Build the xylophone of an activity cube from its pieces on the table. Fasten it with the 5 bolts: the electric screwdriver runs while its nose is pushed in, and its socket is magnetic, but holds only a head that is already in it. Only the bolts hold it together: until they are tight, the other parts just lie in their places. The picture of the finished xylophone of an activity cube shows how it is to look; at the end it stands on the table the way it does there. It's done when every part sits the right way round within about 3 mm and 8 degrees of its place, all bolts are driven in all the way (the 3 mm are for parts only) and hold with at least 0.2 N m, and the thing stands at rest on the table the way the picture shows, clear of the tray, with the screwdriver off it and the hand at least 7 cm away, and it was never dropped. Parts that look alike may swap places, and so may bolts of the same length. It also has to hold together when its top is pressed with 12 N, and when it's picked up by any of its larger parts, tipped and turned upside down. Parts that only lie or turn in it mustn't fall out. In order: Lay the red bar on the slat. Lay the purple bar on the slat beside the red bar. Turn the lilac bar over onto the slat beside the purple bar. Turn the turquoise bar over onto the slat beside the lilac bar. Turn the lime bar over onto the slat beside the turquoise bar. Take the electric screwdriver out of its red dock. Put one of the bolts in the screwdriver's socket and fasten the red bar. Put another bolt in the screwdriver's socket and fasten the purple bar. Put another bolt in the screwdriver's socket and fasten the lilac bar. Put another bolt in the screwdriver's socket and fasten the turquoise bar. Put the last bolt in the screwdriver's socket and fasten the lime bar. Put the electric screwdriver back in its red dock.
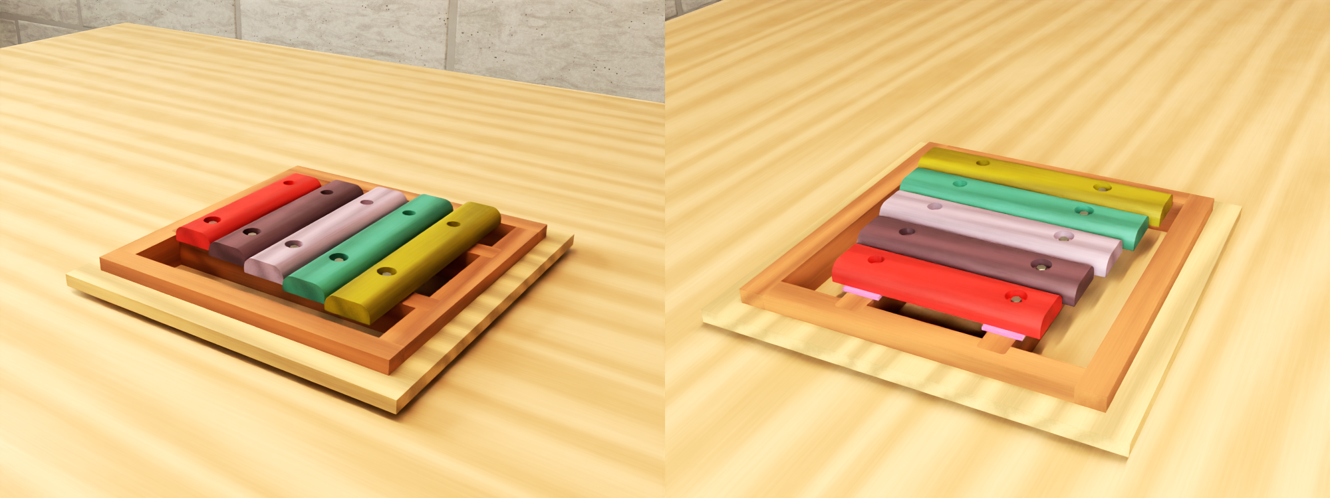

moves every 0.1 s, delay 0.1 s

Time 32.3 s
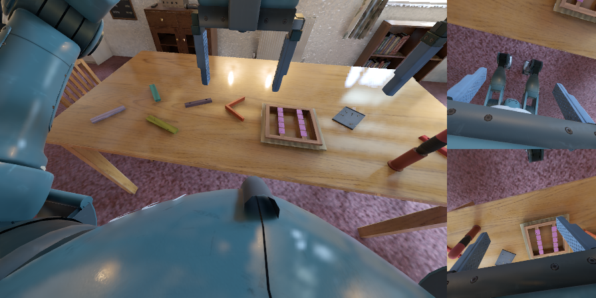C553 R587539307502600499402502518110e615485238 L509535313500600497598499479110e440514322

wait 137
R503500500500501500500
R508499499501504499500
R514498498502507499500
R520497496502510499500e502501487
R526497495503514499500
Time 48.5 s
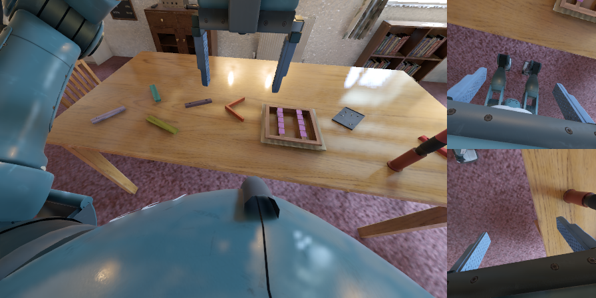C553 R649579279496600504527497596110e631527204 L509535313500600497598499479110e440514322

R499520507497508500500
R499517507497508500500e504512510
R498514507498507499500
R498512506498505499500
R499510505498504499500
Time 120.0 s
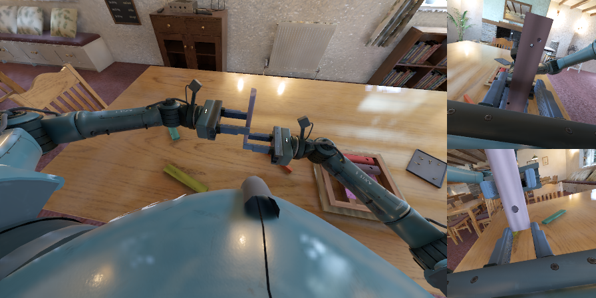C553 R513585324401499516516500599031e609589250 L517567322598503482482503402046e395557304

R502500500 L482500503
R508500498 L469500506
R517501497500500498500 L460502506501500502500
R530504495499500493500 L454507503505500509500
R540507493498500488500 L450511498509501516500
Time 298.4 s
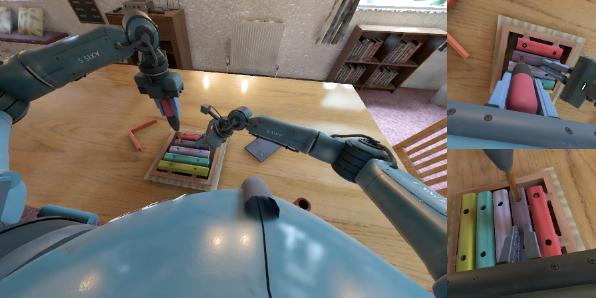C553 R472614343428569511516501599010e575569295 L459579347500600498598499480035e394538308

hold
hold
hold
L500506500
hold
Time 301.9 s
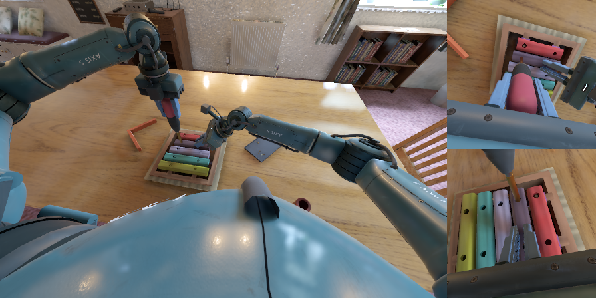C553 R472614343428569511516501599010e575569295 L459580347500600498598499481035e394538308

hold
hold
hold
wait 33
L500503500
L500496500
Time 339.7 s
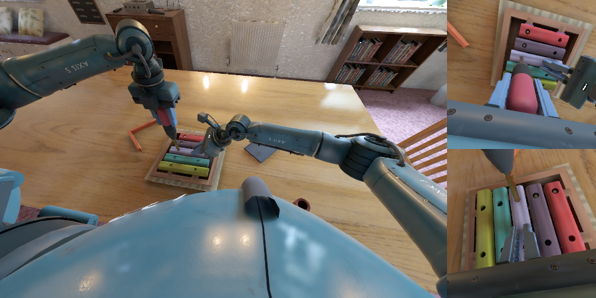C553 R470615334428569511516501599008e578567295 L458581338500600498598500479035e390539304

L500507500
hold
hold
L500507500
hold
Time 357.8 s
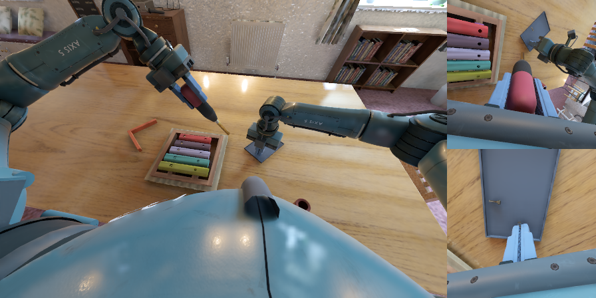C553 R534623338498600502586502449002e595549294 L484563340556582487580442483035e392541305

R499478499501489504500
R498486498502481508500
R498493497504474511500
R497496496506470512500
R497497495508468512500
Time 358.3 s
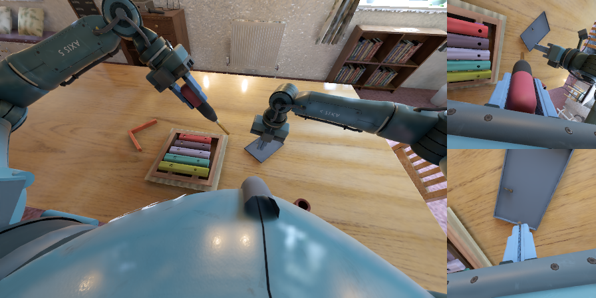C553 R533614337484599504597516480002e602548289 L484563340556582487580442483035e392541305

R497496496509468512500
R497497496511469511500
R497496496513469511500
R497496496514469511500 L505498498499501500500
R498496496515470511500 L511496496498502500500
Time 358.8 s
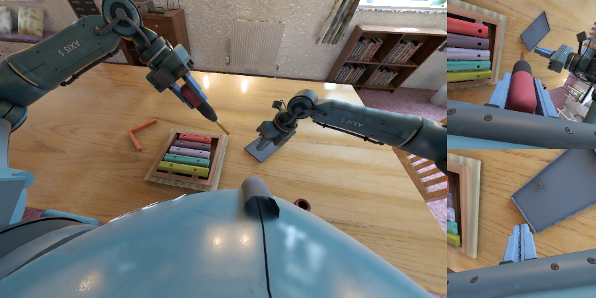C553 R531611334461592507585533541002e610552281 L484563340556582487580442483035e393541306

R498496495517471511500e514506484 L516496495497502500500
R498495496519472511500 L519497495497502500500
R497495496520473510500 L516500496498502500500
R497495495521473510500 L513503497499501500500
R495495496521476509500 L508505498
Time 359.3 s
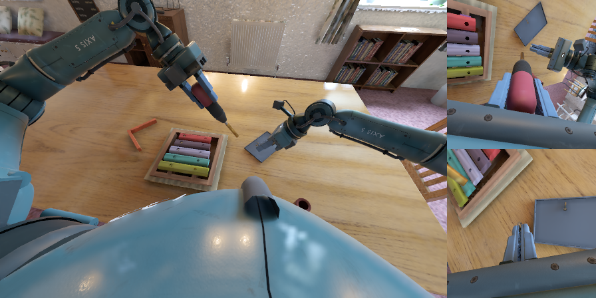C553 R530608332439579509544523587002e617556272 L493562338555581481580442482035e399541311

R491494498520479508500 L505505498
R482492500515485505500 L503504499
R475491503508492503500 L503503499
R476492503 L502502500
R484495503 L501501500
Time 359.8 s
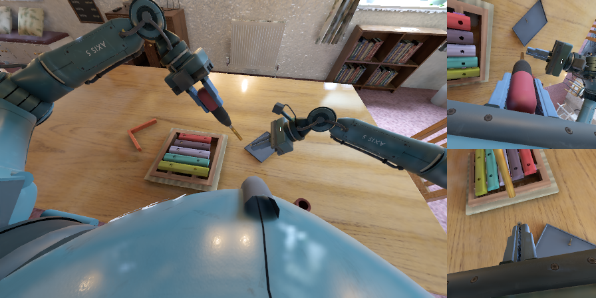C553 R521604332429569510516502599002e614560273 L496565337555581481580442483035e400542312

R491498501501500500500
hold
L500499500
hold
hold
hold
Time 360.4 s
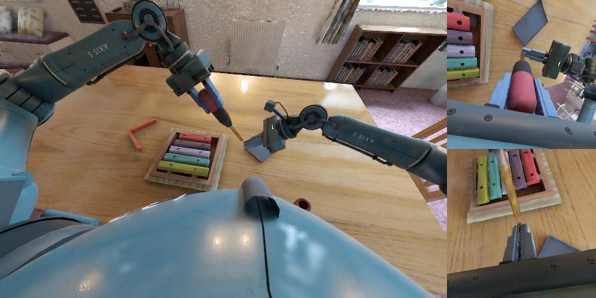C553 R518604332429569511516501599002e613560275 L496565337555581481580442483035e400543312

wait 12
L500501499
L502503499
L502504499
R500499500 L502502499
L501501500
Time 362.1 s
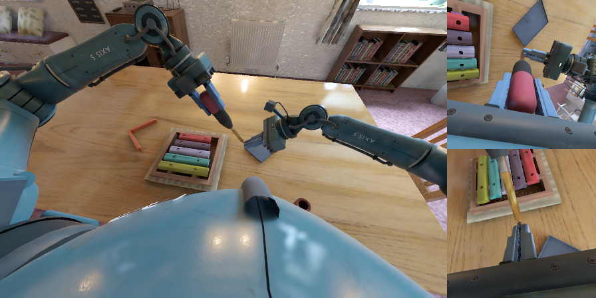C553 R518603332429569511516501599002e613560275 L496567337555581481580442483035e401543312

L501501500
hold
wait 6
L501499500
hold
hold
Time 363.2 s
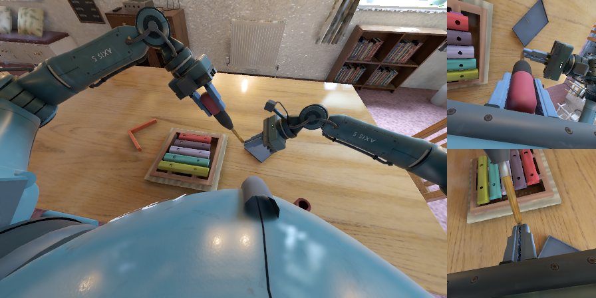C553 R518603332429569511516501599002e613560275 L497567337555581481580442483035e401544312

L501500500
hold
L501500499
R500499500 L500501499504507499500
L499501499510516498500
L500501499514520497500
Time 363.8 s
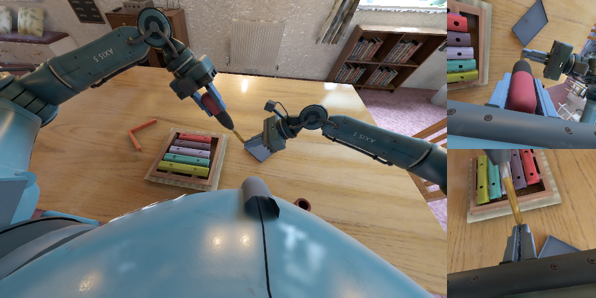C553 R518604332429569511516501599002e613560275 L497568337554582481577442474035e401544312

L501500499515521497500
L502500499514521498500
L502500500513520498500
L501500501503505499500
L500500501490485501500
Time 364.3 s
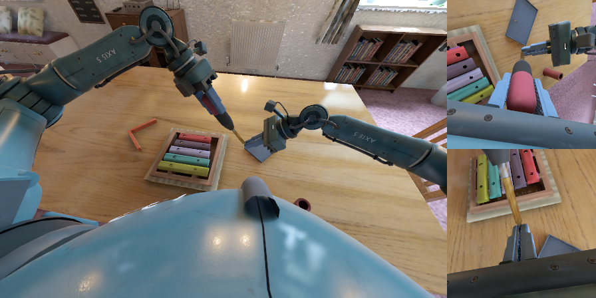C553 R518604332429570511516501599002e613560275 L497568336551584483559451436035e403545313

L500501500483475503500
L500501499481472503500
L501501499481472503500
L502500498481472503500e497495498
L502500498481473503500
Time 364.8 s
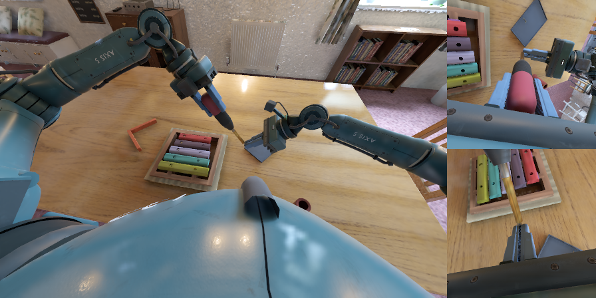C553 R518604332429570511516501599001e613559275 L497568337555581481580442487035e401544312

L503500498481473503500
L502501500481473503500
L502500501481473503500
L501501501487481502500
hold
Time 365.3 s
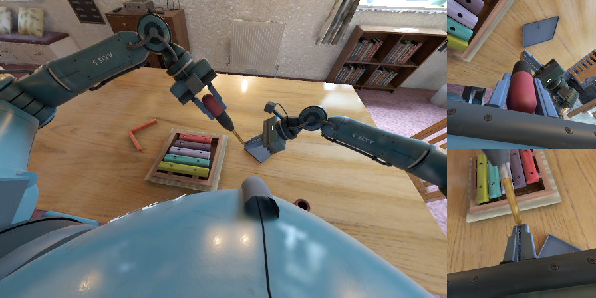C553 R518605332429570511516501599001e613560275 L498569338560578482576453545035e400544311

hold
L501501499500500500500
hold
hold
L500500500501502499500
L500499500507511498500
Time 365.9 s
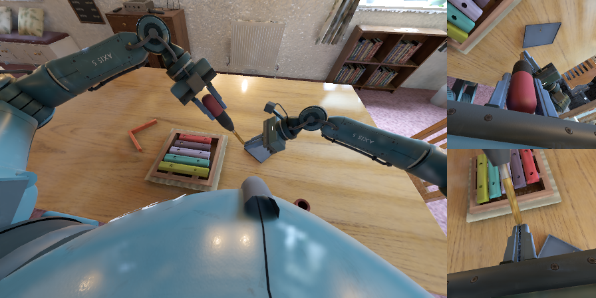C553 R518605332429570511516501599001e613560275 L497569338560578482575453547035e400544311

L499498500514520498500
L500498499517524497500
L500499499517525497500
L500499500517525497500
L500499500515523497500e502499502
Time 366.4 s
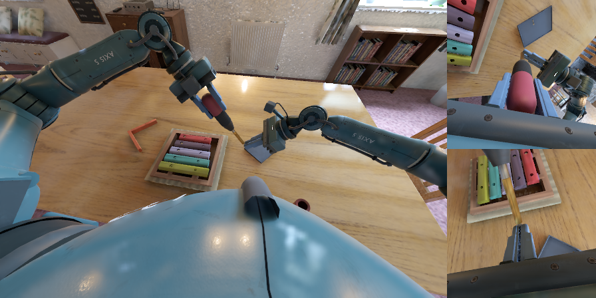C553 R518604332429569511516501599001e613560275 L497568337556581481582443498035e401545312

L500499500509514497500
hold
hold
L500499500500500500500
hold
hold
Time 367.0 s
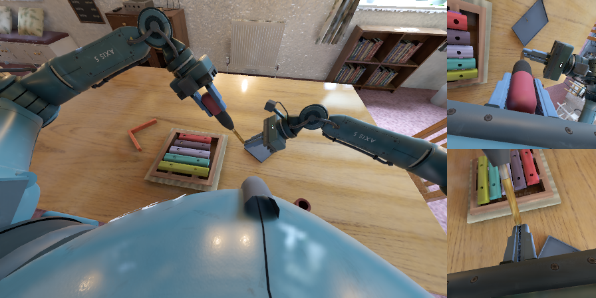C553 R518603332429569511516501599001e613560275 L497567337555581480580442483035e402544312

hold
hold
L499498500
L498497500
L496495500
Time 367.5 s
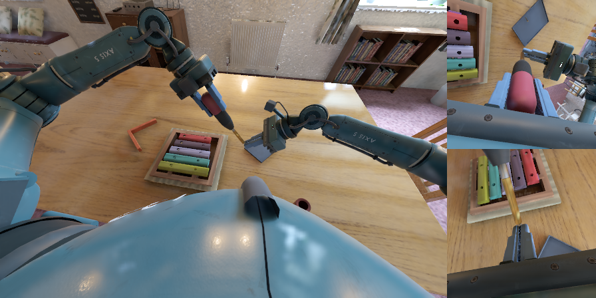C553 R518603332429569511516501599001e613560275 L497567337555581480580442483035e401544312

L496495500
L497496500
L499497500
hold
hold
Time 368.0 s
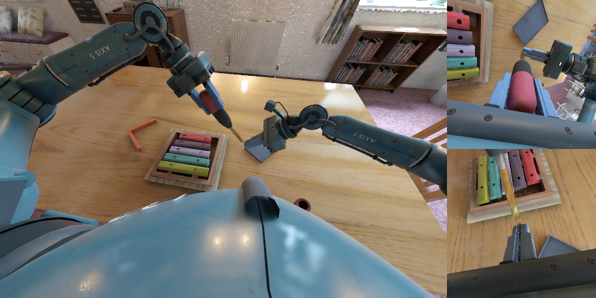C553 R518603332429569511516501599001e613560275 L496566337555581480580442483035e401543312

hold
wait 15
L501500500
L502501500
L503502500
L502502500
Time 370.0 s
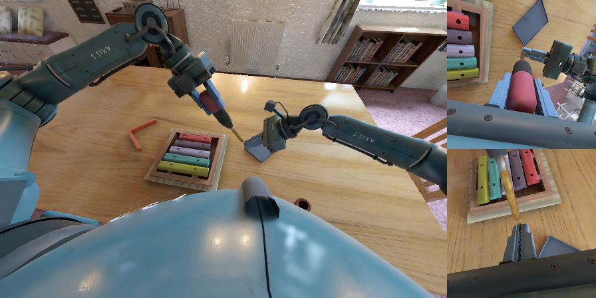C553 R518603332429569511516501599002e613560275 L497566337555581480580442483035e401544312

L501501500
L501500500
hold
hold
hold
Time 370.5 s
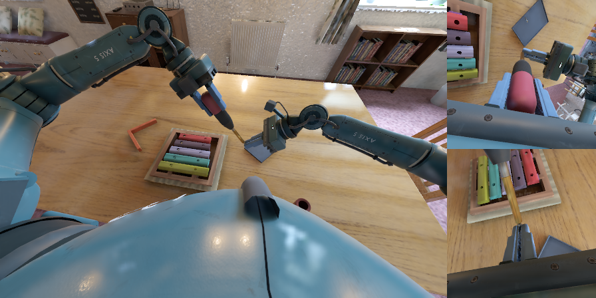C553 R518603332429569511516501599002e613560275 L497567337555581480580442483035e402544312

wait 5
L500500500
hold
L501501500
hold
L501500499
L500500499504504499500
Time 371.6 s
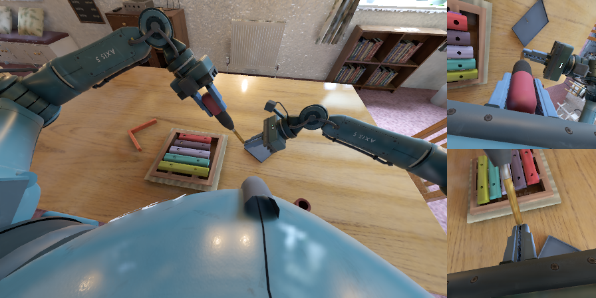C553 R518604332429569511516501599002e613560275 L498568337555581480580442483035e402544312

L500500499509513498500
L500500499513519497500
L501499500514521497500
L501499500514521497500
L501500501515521497500
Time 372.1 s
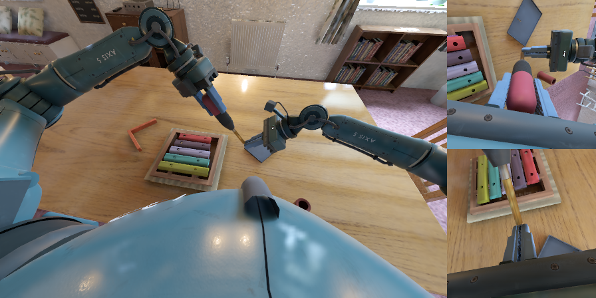C553 R518604332429569511516501599002e613560275 L498568336552583482566447447035e403545313

L500501501507510499500
L499501501493490501500
L499501500484477503500
L500501499482473504500
L500500498482472504500e496494498
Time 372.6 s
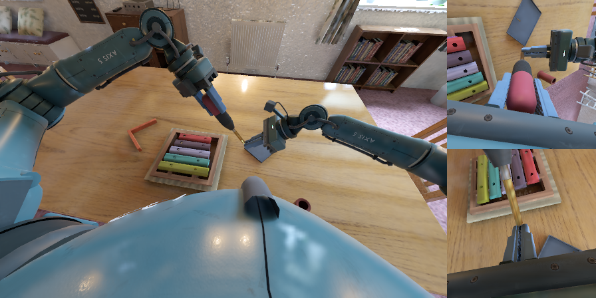C553 R518604332429570511516501599002e613560275 L498568337554582481574443465035e402546313

L501499498481472504500
L502499499481473504500
L502499500481473504500
L502499501481473503500
L500500501481473503500
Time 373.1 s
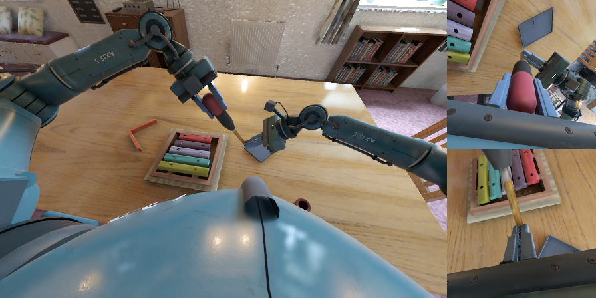C553 R518604332429569511516501599002e613560275 L498568337558579481581447527035e401544312

L500500500486479502500
L500500500493489501500
hold
hold
hold
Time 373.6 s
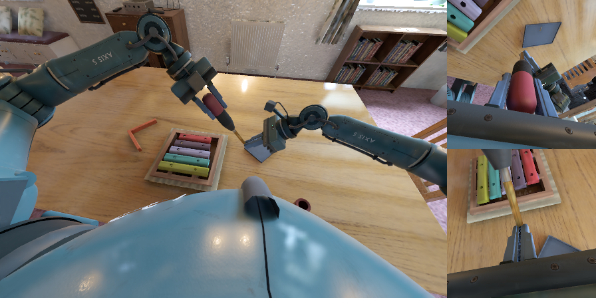C553 R518604332429569511516501599001e613560275 L498569338560578482574454548035e400544311

hold
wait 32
R500500500500500500515
R500500500500500500508
hold
hold
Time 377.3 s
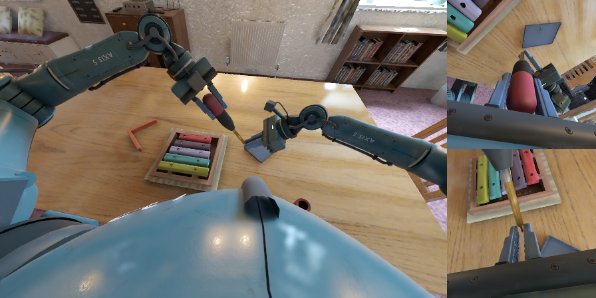C553 R518604332429569511516501599008e613560275 L498569338560578482574454548035e400544311

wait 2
L499498500
R505500499 L496494500
R512500498 L492490501501501501500
R516499496 L480491498505506505500
R515500495 L467496495509512511500
R501501495 L456503491512517516500
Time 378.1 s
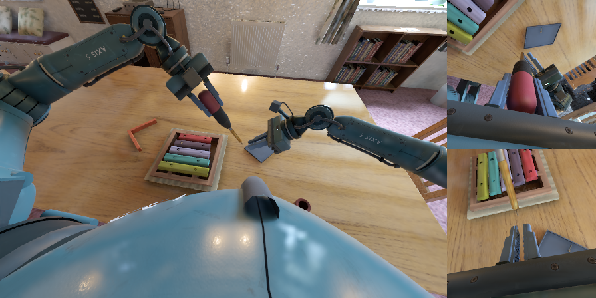C553 R523603331429569511516501599008e616559271 L492566337554582483580456541035e397541310

R485502496 L451507490513521518500e486487489
R469503496 L451509490512522519500
R460504496 L455508490509521518500
R455505496 L463506491506518515500
R453504496 L471505493504514512500
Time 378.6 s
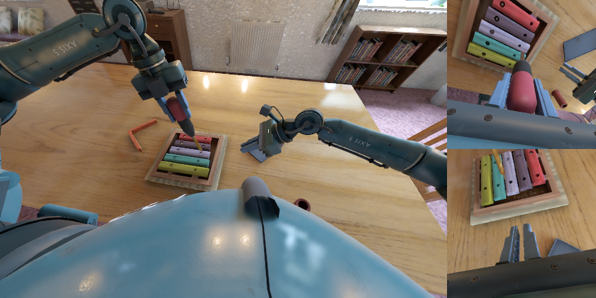C553 R510606329429569511516501599008e609562279 L468570332519598488598481500035e390536304

R452504496e470504524 L478504495503511509500
R452505495 L484502496502508507500
R452505495 L488500497501506505500
R453505495 L491500498501505504500
R459504495 L493500499501503503500
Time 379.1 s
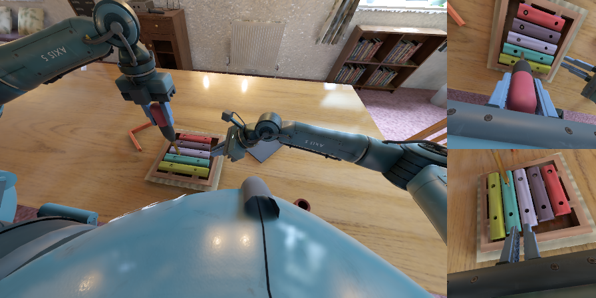C553 R483608327429569511516501599008e590565291 L458573329503600491598496483035e388536302

R466503496 L495500499500502502500
R476501498 L497499499500501502500
R484501498 L498499500500501502500
R492500499 L499499500
hold
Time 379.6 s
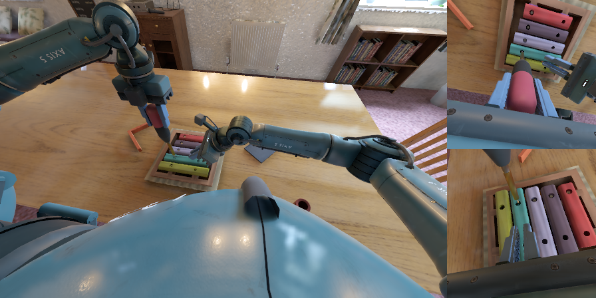C553 R469610325429569511516501599008e580567294 L456573329498600491598500480035e388536302

hold
hold
hold
hold
hold
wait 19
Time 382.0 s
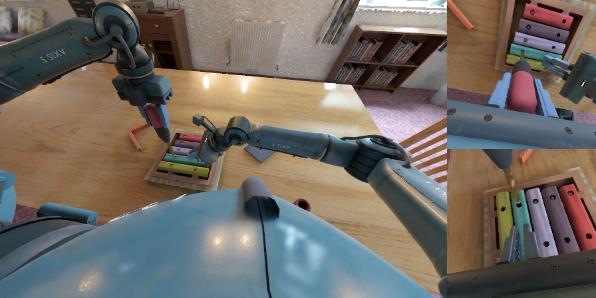C553 R469609325429569511516501599008e580567294 L456573329499600491598500480035e388536302

hold
hold
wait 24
R500501500
R500505500 L500502499
R500508499 L500504499
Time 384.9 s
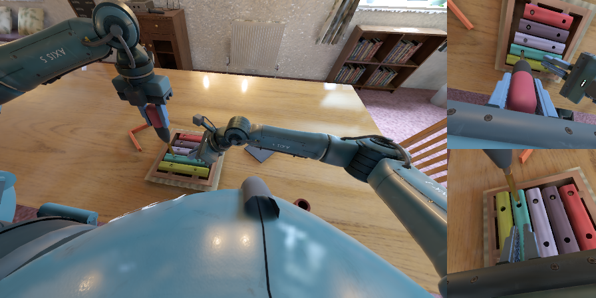C553 R469610325429569511516501599008e580568294 L456573329499600491598500480035e388536302

R499510499 L500504499
R499511499 L500502500
R500510500 L500501500
R501507500 L500501500
R500504500
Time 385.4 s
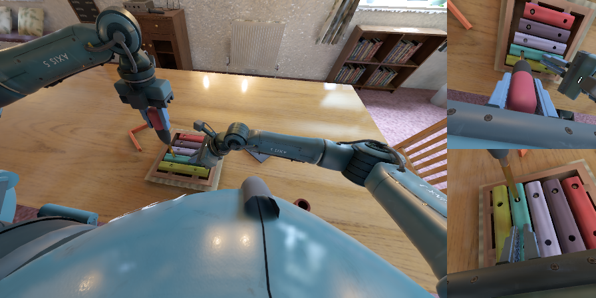C553 R469615325429569511516501599008e580570293 L456575329498600491598500480035e388537302

L500500500
L500501500
hold
L500500500
L500500500
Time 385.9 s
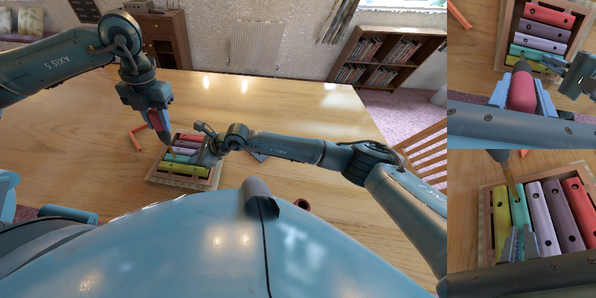C553 R469615325428569511516501599008e579570293 L456576329499600491598500480035e388537302

hold
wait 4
L500500500
L500502500
L500504500
L500505500
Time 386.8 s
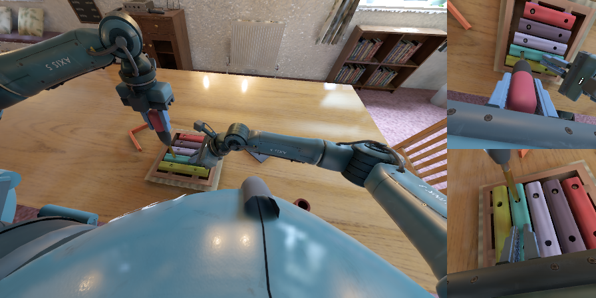C553 R469615325428569511516501599008e580570293 L456577329499600491598500480035e388538301

L500505500
L500507500
L500508500
hold
L499506500
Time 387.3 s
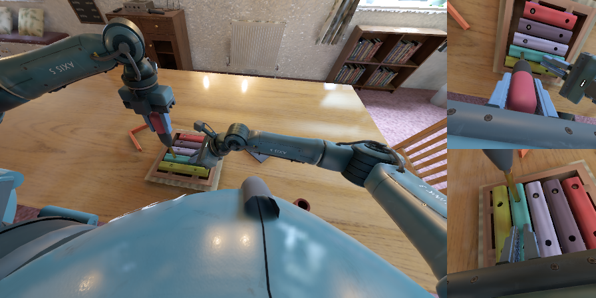C553 R469615325428569511516501599008e579570293 L456579329498600492598500480035e388538302

hold
hold
L500507500
hold
hold
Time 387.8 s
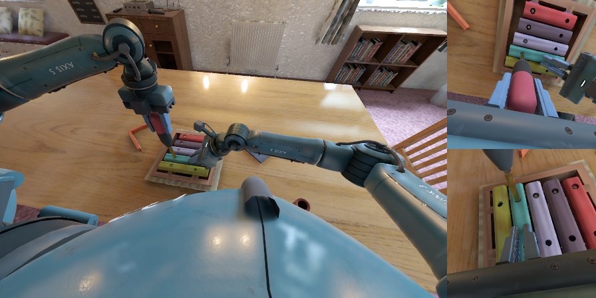C553 R468615325428569511516501599008e579570293 L456579329498600492598500480035e388538302

hold
hold
hold
L499507500
hold
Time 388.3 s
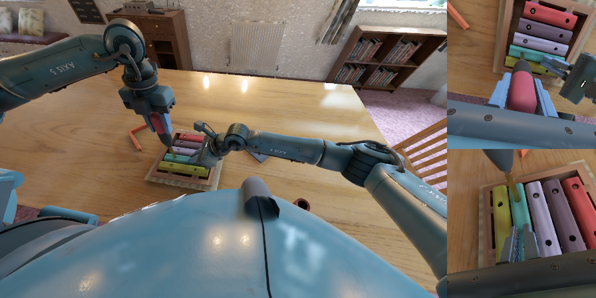C553 R468615325428569511516501599008e579570293 L456579329498600492598500480035e388538302

hold
hold
hold
L500507500
hold
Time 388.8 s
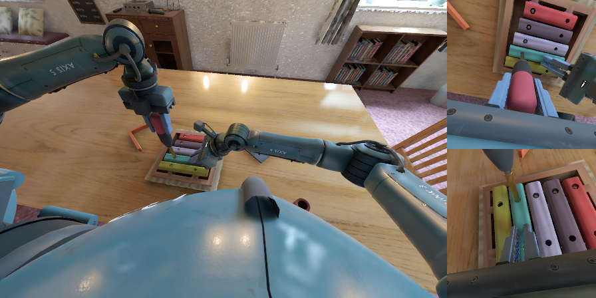C553 R468615325428569511516501599008e579570293 L456579329499600492598500480035e387538301

hold
L499507500
hold
hold
L500507500
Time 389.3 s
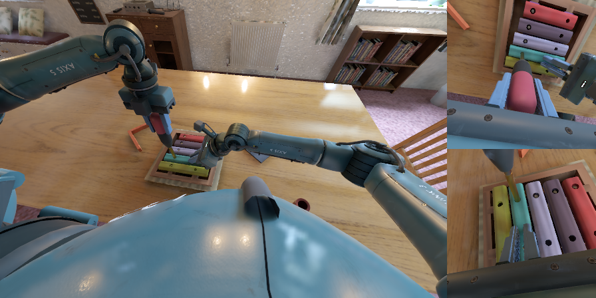C553 R468615325428569511516501599008e579570293 L456579329499600492598500480035e387538301

hold
hold
hold
L499507500
hold
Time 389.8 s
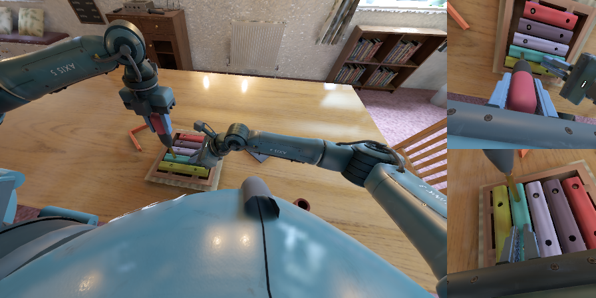C553 R468615325428569511516501599008e579570293 L456579329498600492598500480035e387538301

hold
hold
L500507500
hold
hold
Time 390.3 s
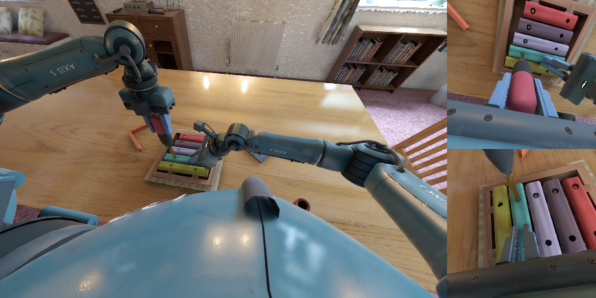C553 R468615325428569511516501599008e579570293 L456580329499600492598500480035e387538302

hold
L499507500
hold
hold
hold
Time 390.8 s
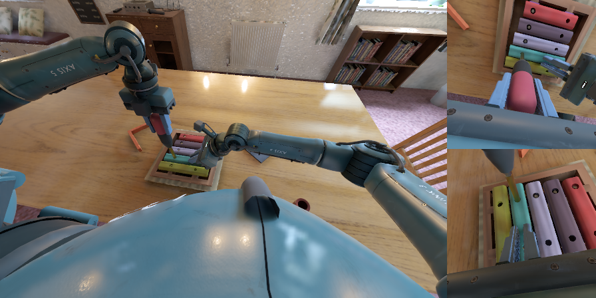C553 R468615325428569511516501599008e579570293 L456580329499600492598500480035e387539301

L500507500
hold
hold
hold
hold
